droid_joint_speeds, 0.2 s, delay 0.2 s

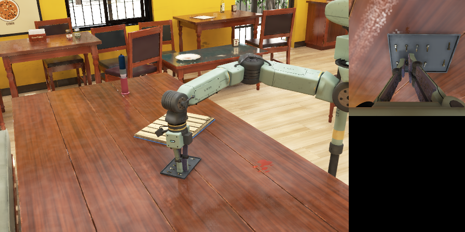R joints 58 99 -99 78 -77 84 69, 790 -188 21, -2 4 -100, -77 -64 -1, 6. Torso joints 593. Base. Camera 1225 836 690, -35 -85 -39, -92 40 -5

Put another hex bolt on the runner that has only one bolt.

[0.04, 0.07, 0.05, 0.04, 0.05, 0.05, 0.00, 1.00, 0.000, 0.000, 0.000, 0.00]
